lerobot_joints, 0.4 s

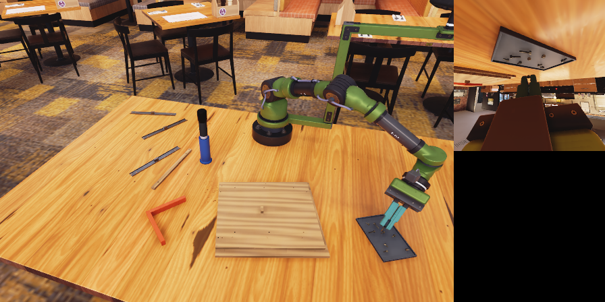R joints -47 65 28 60 -107 98 -99, 421 404 54, 65 -39 -65, 40 90 -14, 6. Camera 1059 164 720, -75 -26 -60, -31 95 -2
{"j1.pos": -46.6, "j2.pos": 64.9, "j3.pos": 28.0, "j4.pos": 60.5, "j5.pos": -106.8, "j6.pos": 98.4, "j7.pos": -98.9, "grip.pos": 7}

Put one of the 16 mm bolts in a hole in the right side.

{"j1.pos": -29.2, "j2.pos": 56.0, "j3.pos": 39.4, "j4.pos": 70.3, "j5.pos": -87.7, "j6.pos": 99.9, "j7.pos": -115.7, "grip.pos": 0}
